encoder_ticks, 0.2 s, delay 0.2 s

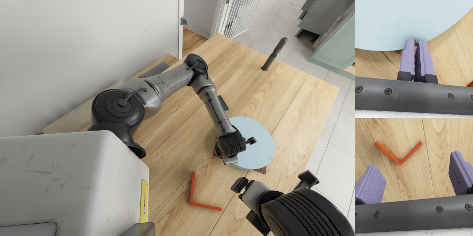R joints 84 14 -78 123 81 -98 67, 363 38 274, 14 11 -98, 64 -77 0, 94. L joints 62 53 -90 128 50 -81 82, 398 206 69, 21 0 -98, 5 -100 1, 5. Torso joints 553. Base. Camera 166 66 686, 4 49 -87, 100 -8 0
2999,2204,1158,3443,2967,933,2806,94,2752,2646,1020,3505,2617,1128,2978,5,553,0,0,2048

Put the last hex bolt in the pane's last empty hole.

2999,2205,1158,3444,2968,933,2807,94,2749,2641,1019,3503,2620,1127,2979,0,553,0,0,2048
